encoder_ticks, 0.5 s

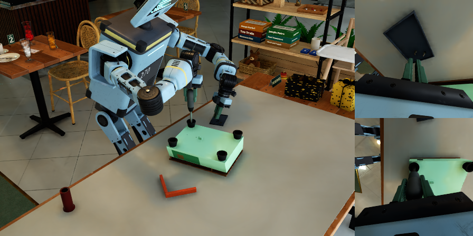R joints 101 32 -71 122 -92 105 -12, 388 -110 239, 1 1 -100, 98 17 1, 32. L joints 83 34 -80 95 -96 77 110, 442 105 41, -21 -27 -94, 80 -60 0, 8. Torso joints 441. Base. Camera 1046 -1545 1060, -39 77 -51, 90 44 -4
3198,2417,1235,3435,998,3243,1906,32,2993,2432,1135,3128,953,2930,3303,8,441,0,0,2048

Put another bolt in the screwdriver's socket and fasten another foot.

3195,2416,1230,3427,992,3244,1900,0,2993,2431,1135,3126,954,2930,3302,9,441,0,0,2048
